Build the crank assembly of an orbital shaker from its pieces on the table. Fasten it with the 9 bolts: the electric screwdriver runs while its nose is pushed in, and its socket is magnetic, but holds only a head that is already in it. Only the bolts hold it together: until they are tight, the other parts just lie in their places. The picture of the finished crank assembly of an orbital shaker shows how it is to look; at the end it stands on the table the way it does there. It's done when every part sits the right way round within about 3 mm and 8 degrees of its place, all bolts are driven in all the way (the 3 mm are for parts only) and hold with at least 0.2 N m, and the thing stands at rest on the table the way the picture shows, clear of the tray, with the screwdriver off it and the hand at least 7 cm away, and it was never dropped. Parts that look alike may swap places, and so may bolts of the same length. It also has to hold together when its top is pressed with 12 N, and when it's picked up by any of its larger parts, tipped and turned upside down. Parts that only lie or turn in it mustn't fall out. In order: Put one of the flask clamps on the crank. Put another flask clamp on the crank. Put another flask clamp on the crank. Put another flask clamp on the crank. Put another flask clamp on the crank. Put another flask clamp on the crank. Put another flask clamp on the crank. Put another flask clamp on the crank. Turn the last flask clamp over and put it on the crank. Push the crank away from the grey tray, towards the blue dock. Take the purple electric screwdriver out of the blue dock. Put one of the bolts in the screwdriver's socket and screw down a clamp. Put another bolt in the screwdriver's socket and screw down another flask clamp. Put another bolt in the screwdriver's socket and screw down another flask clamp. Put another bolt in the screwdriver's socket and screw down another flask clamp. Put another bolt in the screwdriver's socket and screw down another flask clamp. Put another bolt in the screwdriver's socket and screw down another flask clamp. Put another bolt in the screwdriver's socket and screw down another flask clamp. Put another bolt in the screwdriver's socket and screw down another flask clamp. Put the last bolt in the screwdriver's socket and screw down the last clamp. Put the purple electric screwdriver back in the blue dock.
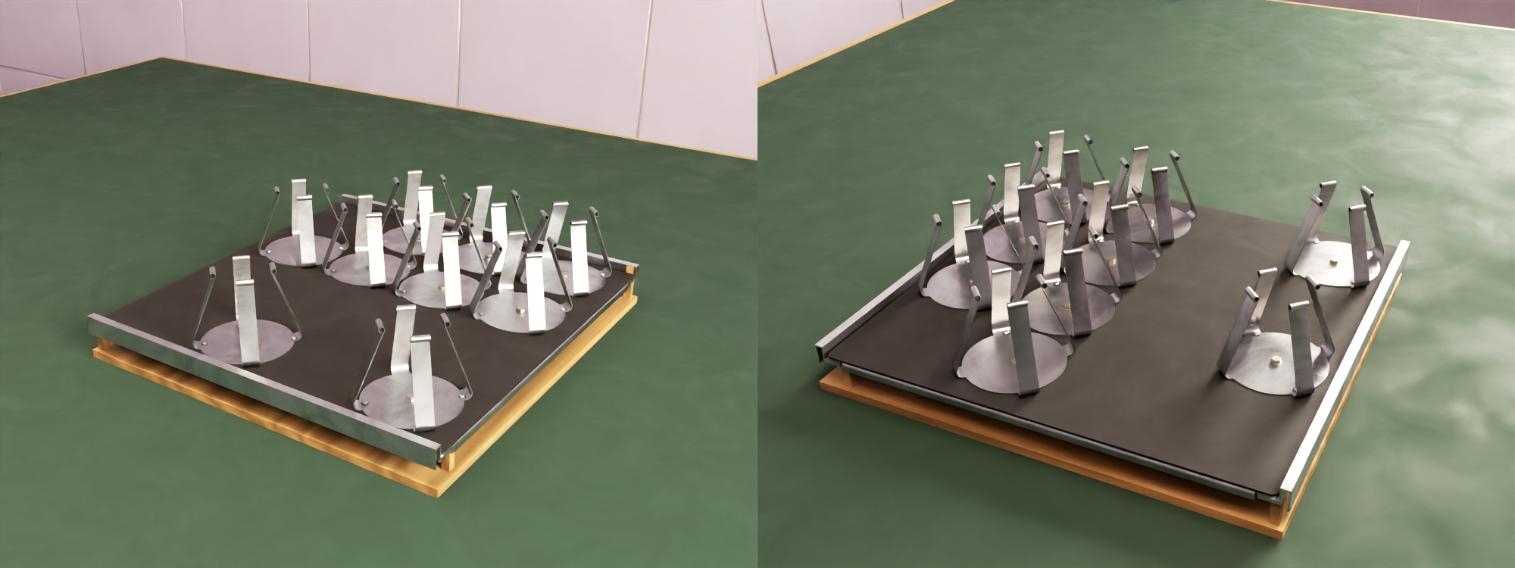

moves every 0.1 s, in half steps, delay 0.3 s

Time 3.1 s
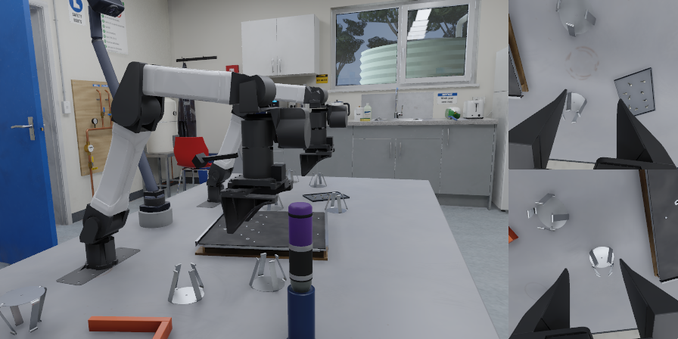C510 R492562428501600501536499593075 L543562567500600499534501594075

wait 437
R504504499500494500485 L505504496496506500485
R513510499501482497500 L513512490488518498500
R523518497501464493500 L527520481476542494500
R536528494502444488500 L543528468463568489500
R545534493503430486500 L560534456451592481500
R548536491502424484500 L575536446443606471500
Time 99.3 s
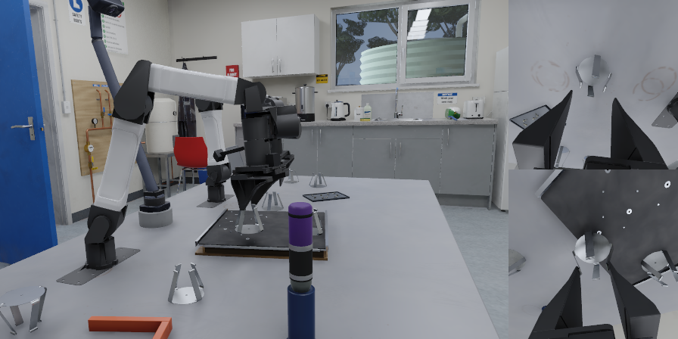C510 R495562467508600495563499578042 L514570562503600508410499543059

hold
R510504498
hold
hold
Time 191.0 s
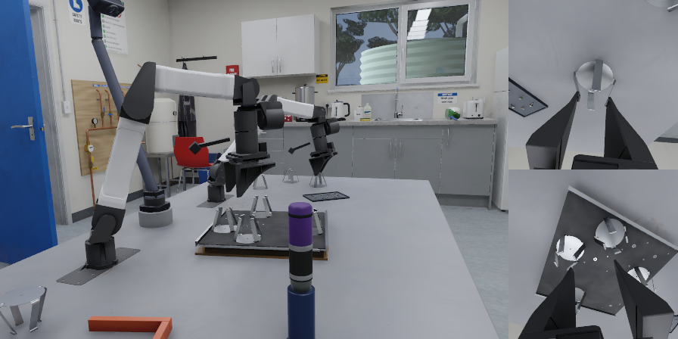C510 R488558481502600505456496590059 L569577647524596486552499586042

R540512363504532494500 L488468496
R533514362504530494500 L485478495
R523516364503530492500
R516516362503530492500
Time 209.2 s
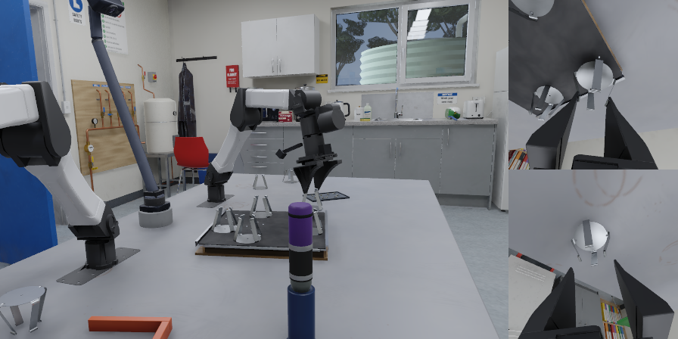C510 R409571341515597478582500557059 L540565514510597476585504552042

L507514497
L507510497
hold
hold
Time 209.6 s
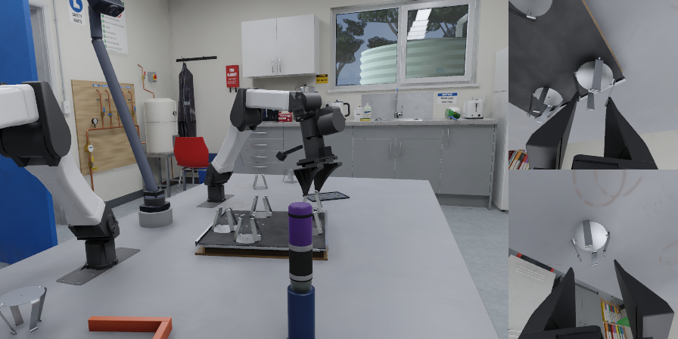C510 R409571341515597478582500557059 L540567514510597476585504552042

hold
hold
hold
hold
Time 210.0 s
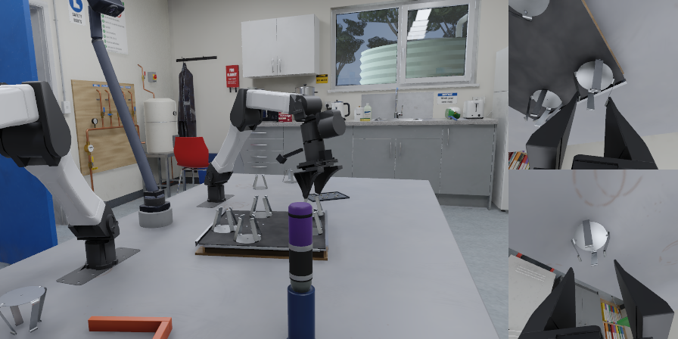C510 R409571341515597478582500557059 L541569514510597476585504552042

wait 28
L501498497
L500500496
hold
L501498497
hold
hold
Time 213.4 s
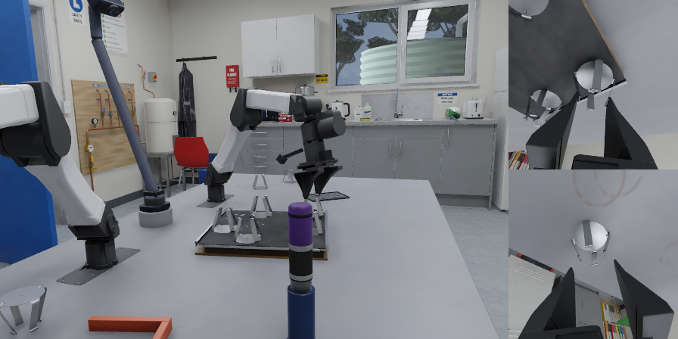C510 R409571341515597478582500557059 L540569514510597476585504552042

hold
hold
hold
hold
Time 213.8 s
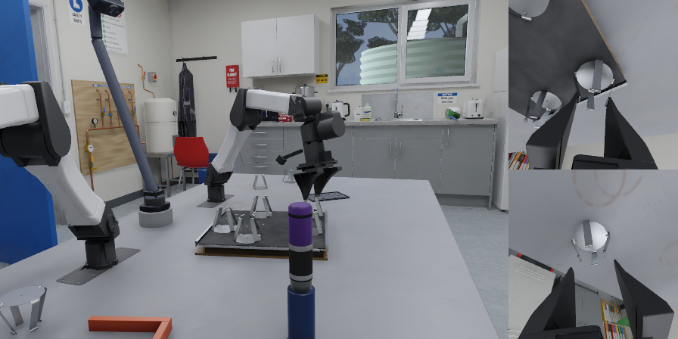C510 R409571341515597478582500557059 L540570514510597476585504552042

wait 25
L504496499
L506500498
L506504498
hold
hold
hold
L506498498
hold
hold
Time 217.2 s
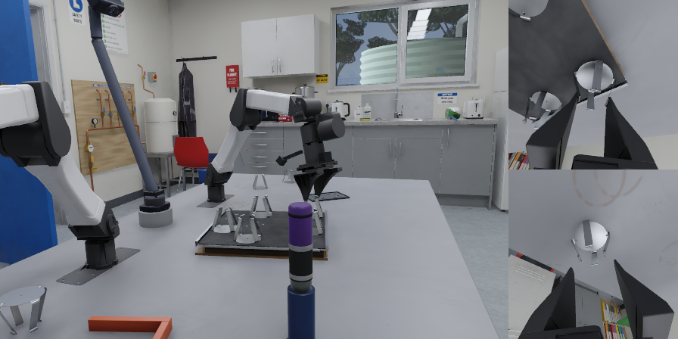C510 R409571341515597478582500557059 L540571514510597476585504552042

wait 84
L505498496497498497514
R500502496498498501500
R499508496496500501500
R496518500 L504494499499498498500
R494524502497502503500 L500490500500500500500
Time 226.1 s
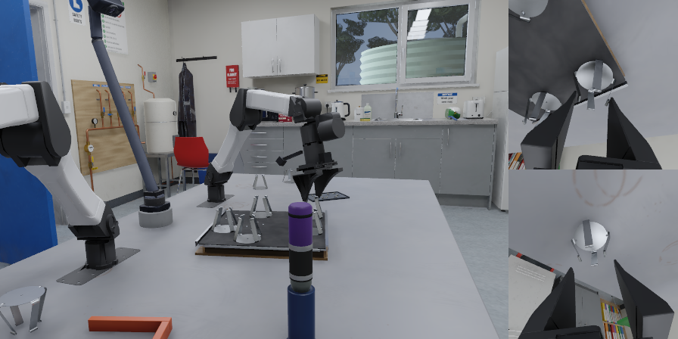C510 R409571341515597478582500557059 L540571514510597476585504552056

R495524498 L498480501501500502500
R495524493495502504500 L495468504
R494516491 L500456511503496503500
R496508491495502504477 L508452525503490503503
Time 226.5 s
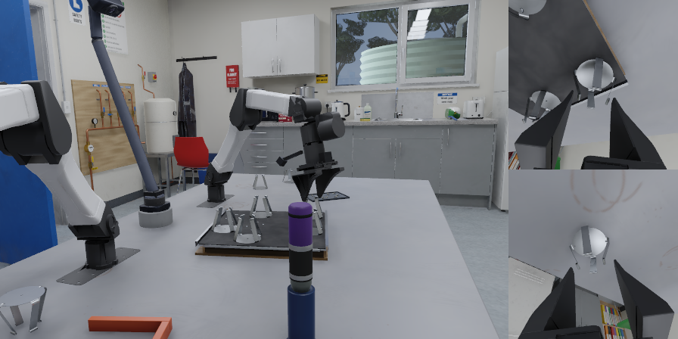C510 R409574342515597480582500557059 L541570514511596475585504552056

L526462550505476502500
L546478578508462503500
R497494497 L564492601510448503500
R497490499 L578498615508438499500
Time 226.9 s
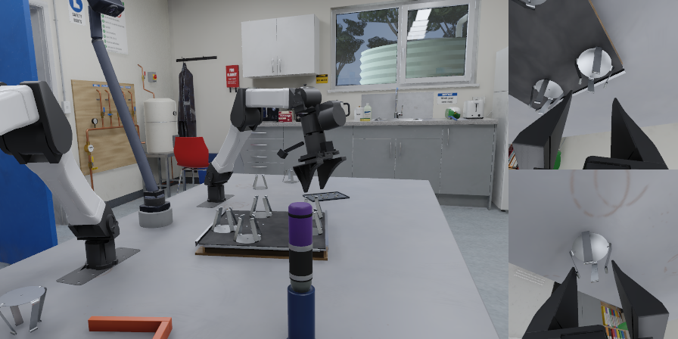C510 R408577342513597479582501557044 L543563514513596474585503553059

R498482501500502500491 L578502624507432497500
R498472501 L576506629507430495500
R497464503 L574508632505430491500
R497466508504502500500 L573510633504430490500
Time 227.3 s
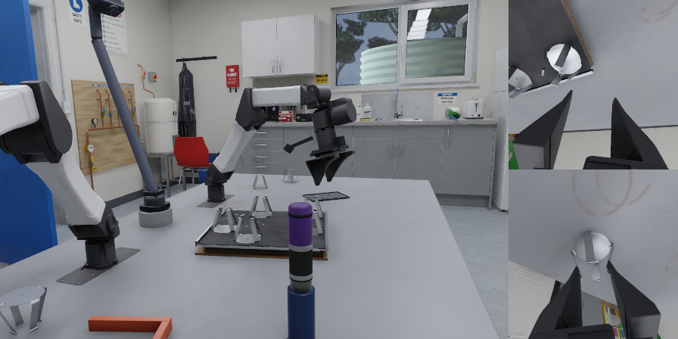C510 R408577342513597479582501557043 L553562528517597481570502572059

R498470512 L566510633504430488500
R499476513 L561506635504428488500
L557504637504428488500
L552502641504428488500
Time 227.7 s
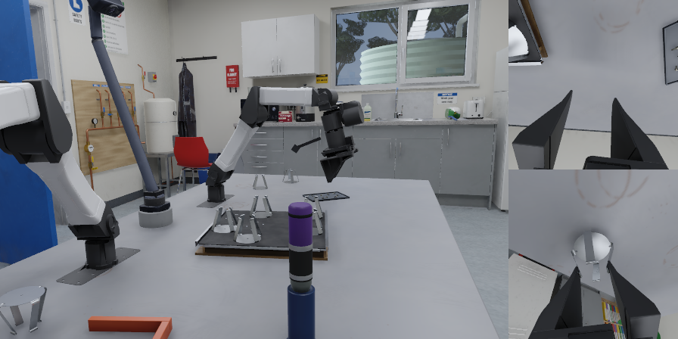C510 R408572341513596477582503557042 L563564549522597491542499591059

L543502644504428488500
L532504649504430488500
L522502651506430487500
L516500653506430487500
